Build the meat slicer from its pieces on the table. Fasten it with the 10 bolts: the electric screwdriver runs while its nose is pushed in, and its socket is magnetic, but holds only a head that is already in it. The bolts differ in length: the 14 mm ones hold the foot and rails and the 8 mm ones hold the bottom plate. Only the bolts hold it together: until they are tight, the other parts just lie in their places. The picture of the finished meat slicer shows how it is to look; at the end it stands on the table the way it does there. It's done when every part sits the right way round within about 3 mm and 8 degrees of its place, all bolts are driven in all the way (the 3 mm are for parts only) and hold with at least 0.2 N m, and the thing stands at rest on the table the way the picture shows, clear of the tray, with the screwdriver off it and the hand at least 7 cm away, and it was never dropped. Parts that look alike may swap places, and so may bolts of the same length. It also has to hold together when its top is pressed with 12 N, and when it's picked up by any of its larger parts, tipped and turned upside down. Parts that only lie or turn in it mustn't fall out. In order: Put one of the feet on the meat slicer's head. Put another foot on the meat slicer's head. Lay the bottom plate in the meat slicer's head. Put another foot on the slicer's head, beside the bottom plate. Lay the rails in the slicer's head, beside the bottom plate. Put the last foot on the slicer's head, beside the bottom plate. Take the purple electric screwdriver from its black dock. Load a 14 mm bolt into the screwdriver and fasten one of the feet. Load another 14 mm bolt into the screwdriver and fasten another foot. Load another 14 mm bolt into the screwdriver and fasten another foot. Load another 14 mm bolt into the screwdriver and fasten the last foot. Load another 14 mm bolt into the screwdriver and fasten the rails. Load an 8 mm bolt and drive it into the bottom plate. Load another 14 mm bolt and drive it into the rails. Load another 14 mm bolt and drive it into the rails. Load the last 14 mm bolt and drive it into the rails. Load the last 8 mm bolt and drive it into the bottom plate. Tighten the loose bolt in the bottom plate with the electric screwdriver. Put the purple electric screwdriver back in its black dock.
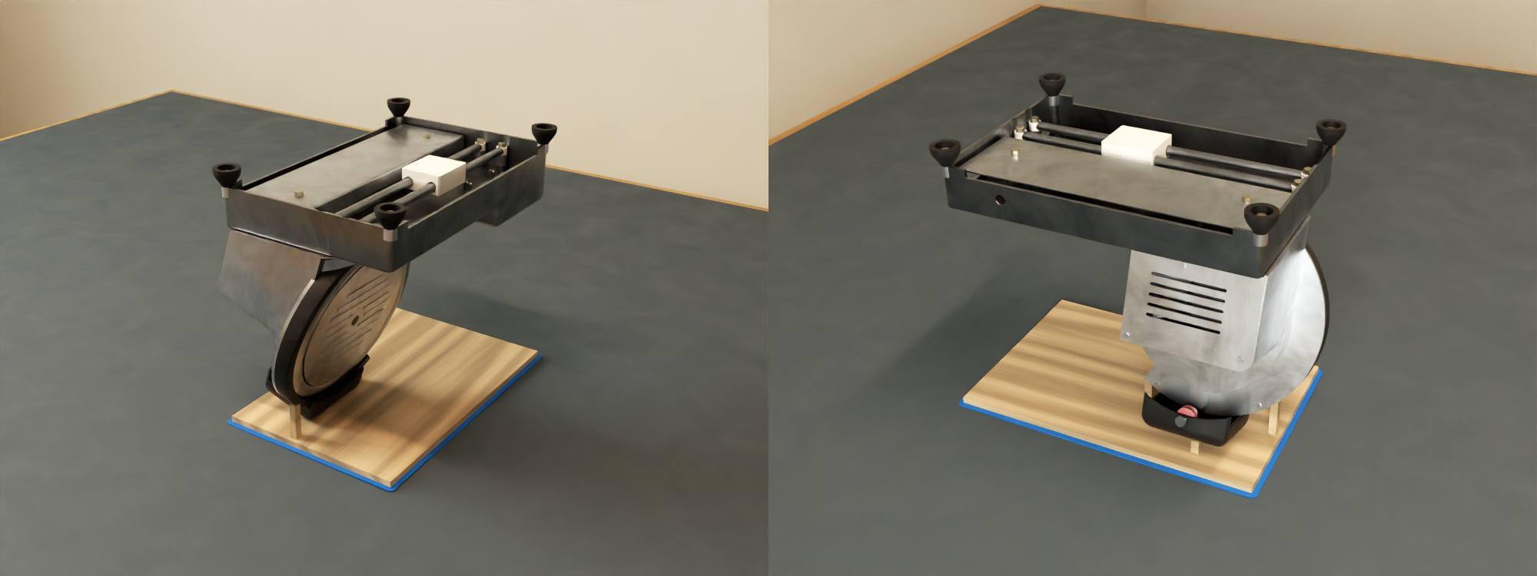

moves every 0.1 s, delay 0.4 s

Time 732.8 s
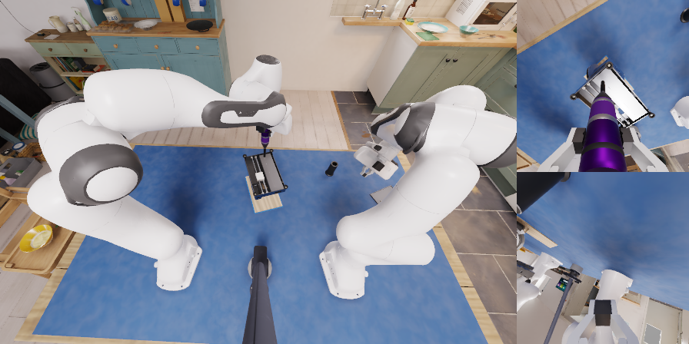C557 R633693371447570453584539463000e610573324 L510639391500600501589500454037e428564305

R542514492513488491500
R541514493514488492500
R541515493514488492500
R540516493514488491500
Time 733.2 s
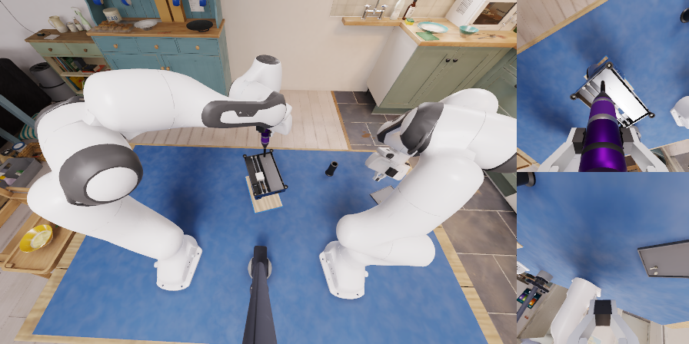C557 R650698368463584460593534485000e612573321 L510639391500600501589500454037e428564305

R540518493514488491514
R539520493514488492512
R535525494513488492500
R531529495513489492500
